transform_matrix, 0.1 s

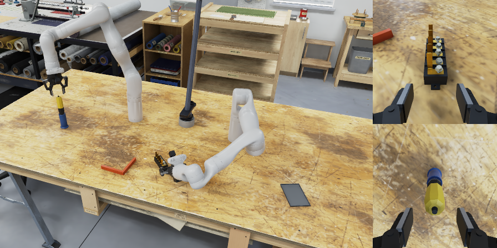R 305 -695 243, 0 0 -100, 76 -65 0, 55. L 505 67 46, -60 -62 -50, -72 70 0, 54. Camera 1671 512 1078, -81 -25 -53, -31 95 3
right matrix: 0.649 0.761 0.001 0.305 0.761 -0.649 -0.005 -0.695 -0.003 0.004 -1.000 0.243; gripper: 0.055
left matrix: -0.347 -0.718 -0.604 0.505 -0.360 0.696 -0.621 0.067 0.866 0.001 -0.500 0.046; gripper: 0.054

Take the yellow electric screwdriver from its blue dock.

right matrix: 0.601 0.799 0.001 0.304 0.799 -0.601 -0.005 -0.695 -0.003 0.004 -1.000 0.218
left matrix: -0.347 -0.719 -0.603 0.495 -0.360 0.696 -0.622 0.058 0.866 0.001 -0.500 0.038
